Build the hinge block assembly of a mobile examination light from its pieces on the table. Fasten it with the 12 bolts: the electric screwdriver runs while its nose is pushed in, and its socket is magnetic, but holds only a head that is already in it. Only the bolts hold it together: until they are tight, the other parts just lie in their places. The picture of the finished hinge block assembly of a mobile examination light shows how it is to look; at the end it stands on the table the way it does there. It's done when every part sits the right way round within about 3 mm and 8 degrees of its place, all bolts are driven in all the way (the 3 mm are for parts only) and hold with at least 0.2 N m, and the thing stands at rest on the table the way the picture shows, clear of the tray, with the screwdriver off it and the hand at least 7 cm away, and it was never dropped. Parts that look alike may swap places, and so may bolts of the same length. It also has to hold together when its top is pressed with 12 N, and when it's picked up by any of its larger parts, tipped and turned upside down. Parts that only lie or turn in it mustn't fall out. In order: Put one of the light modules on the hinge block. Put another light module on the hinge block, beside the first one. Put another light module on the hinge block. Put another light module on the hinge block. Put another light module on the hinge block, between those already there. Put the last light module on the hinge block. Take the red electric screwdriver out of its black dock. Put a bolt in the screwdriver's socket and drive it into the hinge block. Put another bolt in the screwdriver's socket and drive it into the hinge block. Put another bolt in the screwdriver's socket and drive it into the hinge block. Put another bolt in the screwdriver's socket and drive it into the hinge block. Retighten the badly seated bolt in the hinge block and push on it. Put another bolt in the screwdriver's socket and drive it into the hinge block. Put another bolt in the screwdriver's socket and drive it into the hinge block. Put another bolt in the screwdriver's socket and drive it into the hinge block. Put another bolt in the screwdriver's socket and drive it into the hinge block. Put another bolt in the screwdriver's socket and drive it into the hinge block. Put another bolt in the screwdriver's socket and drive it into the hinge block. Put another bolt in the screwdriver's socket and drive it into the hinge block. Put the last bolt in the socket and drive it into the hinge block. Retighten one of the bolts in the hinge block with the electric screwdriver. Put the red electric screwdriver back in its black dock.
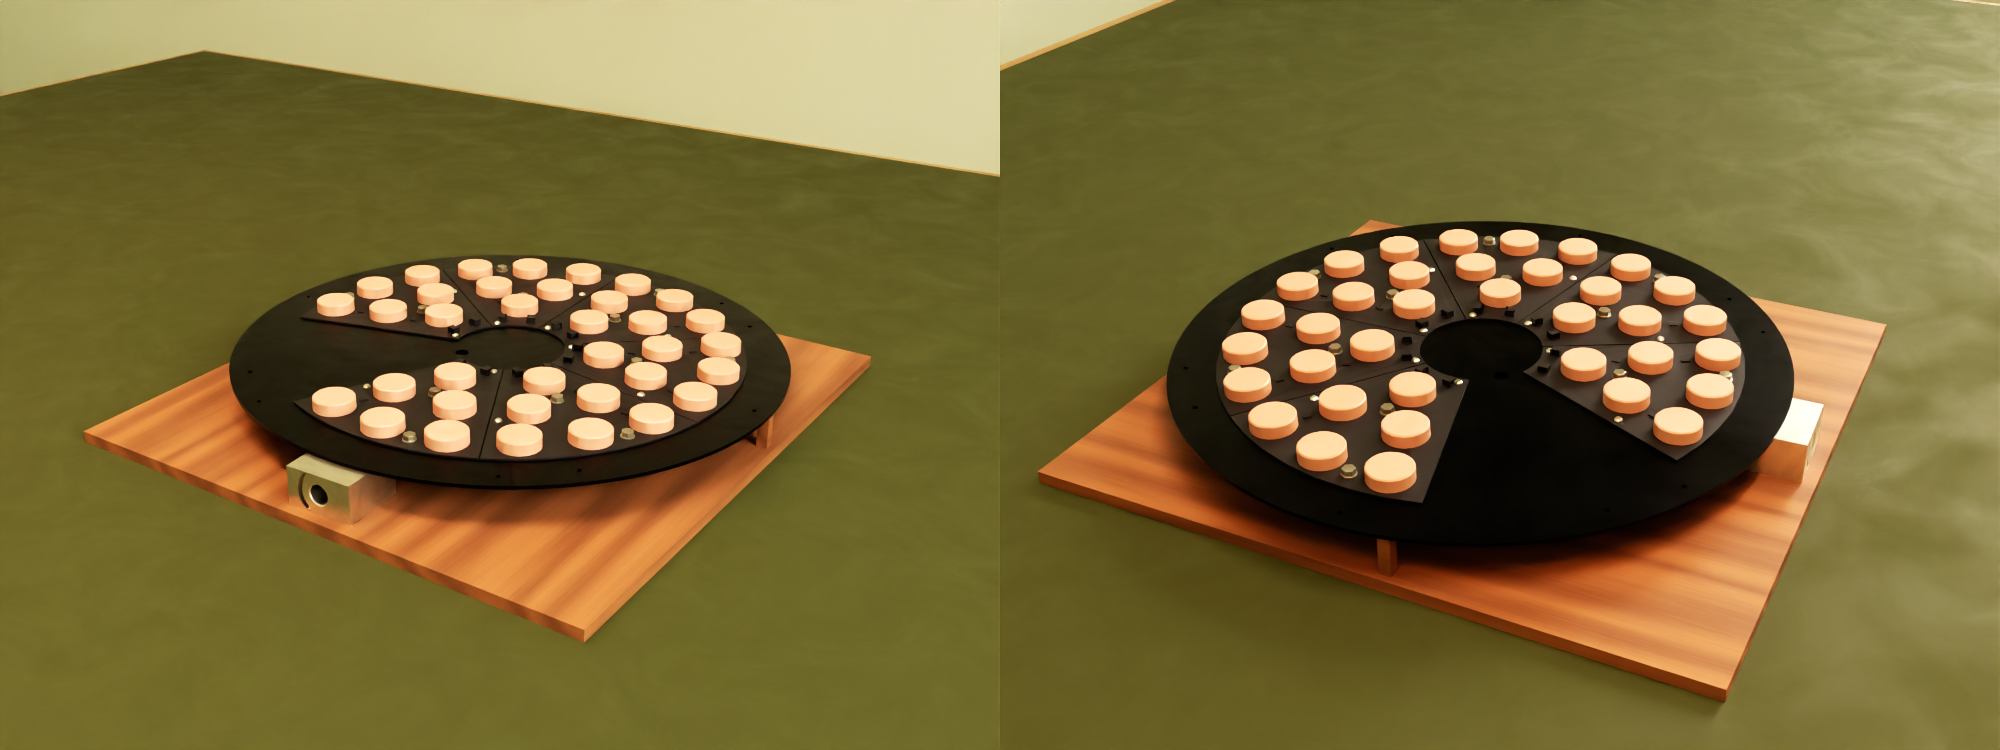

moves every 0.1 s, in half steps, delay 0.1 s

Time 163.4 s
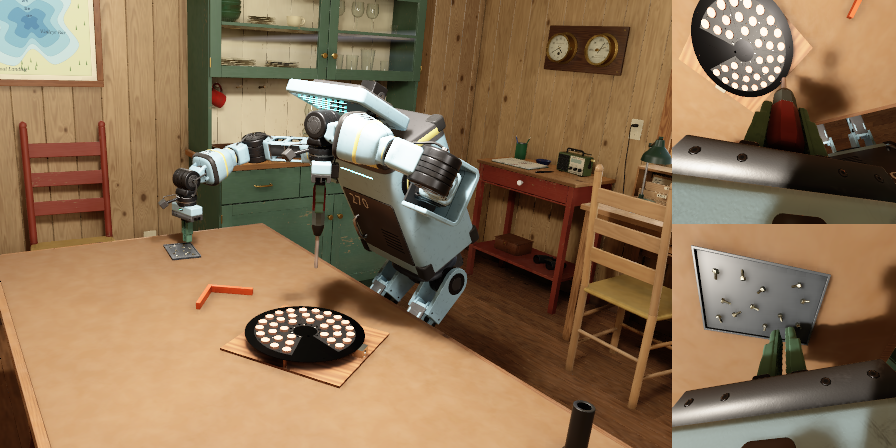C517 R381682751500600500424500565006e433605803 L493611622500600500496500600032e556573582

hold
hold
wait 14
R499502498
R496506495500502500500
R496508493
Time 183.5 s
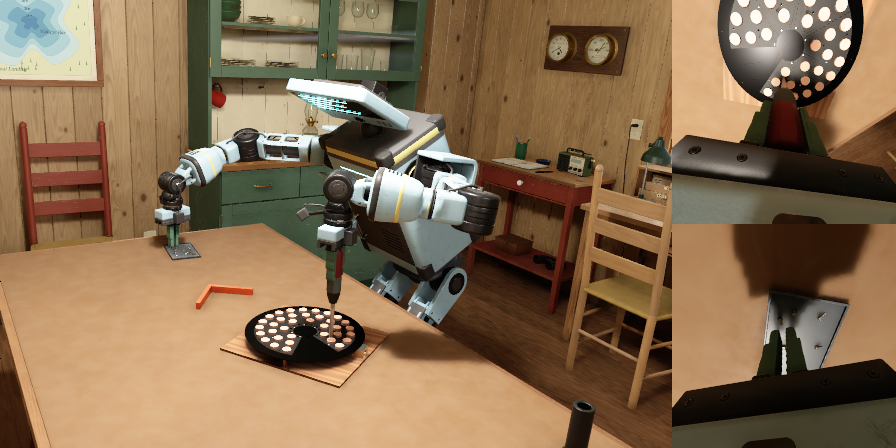C517 R371682743500600500566500575007e427600788 L504640582500600500546500589032e580593576

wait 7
R497504503 L501500502
R495508504500502500500 L501504502
R495510504 L500508500
R497512503500502500500 L498510501
R497512500 L498512501
R499510498
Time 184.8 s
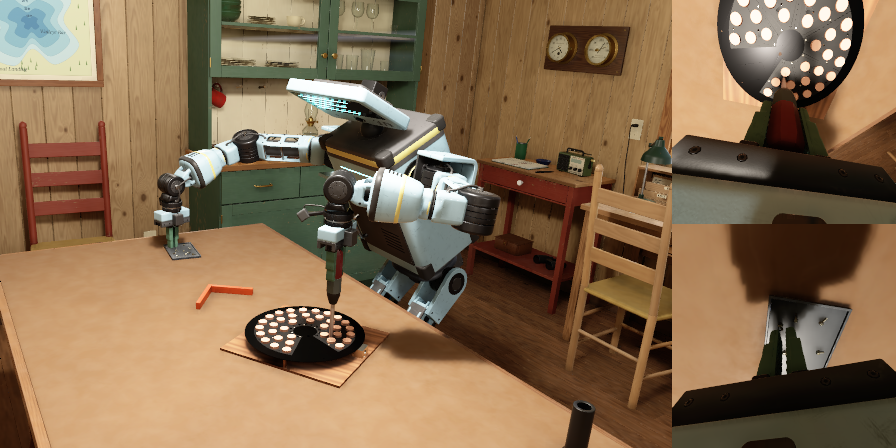C517 R370685744500600500567500574007e427602787 L504640582500600500546500589032e580594576

R500506500 L500510500
R500504500
hold
R500504500500500500503
R500504500500500500503
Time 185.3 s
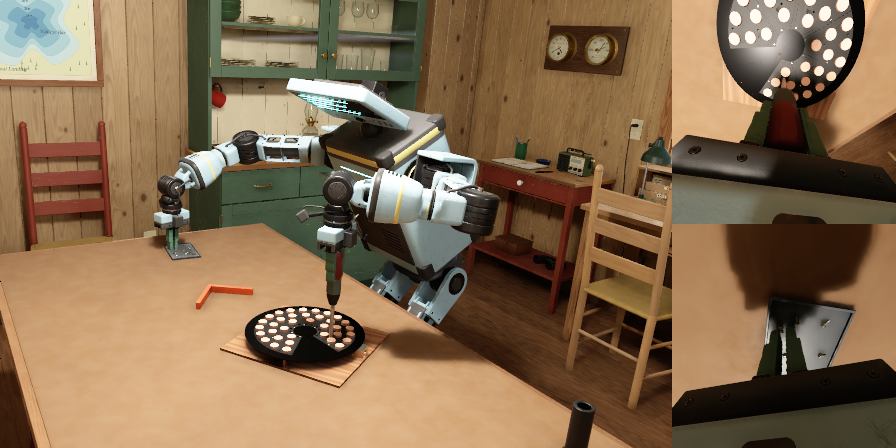C517 R370686744500600500567500574007e427602787 L504641582500600500546500589032e580594576

hold
R500504500500500500496
hold
L500508500
hold
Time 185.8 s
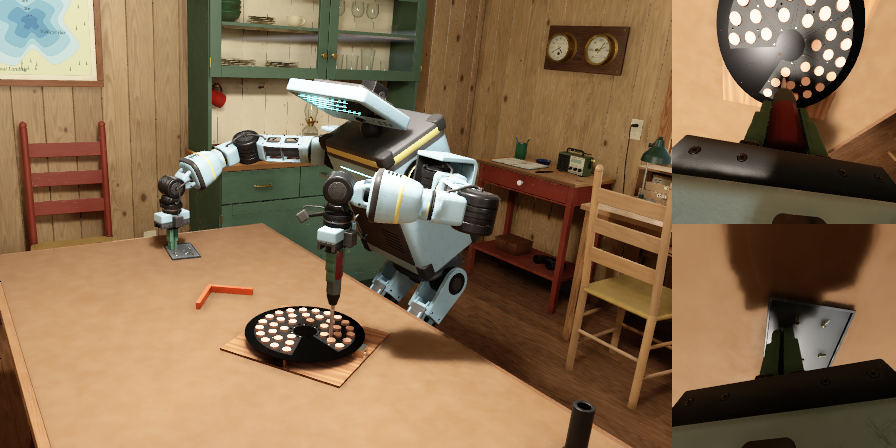C517 R370686744500600500567500574003e427602787 L504641582500600500546500589032e580594576

hold
L500508500
hold
R500504500500500500495 L500510500
hold
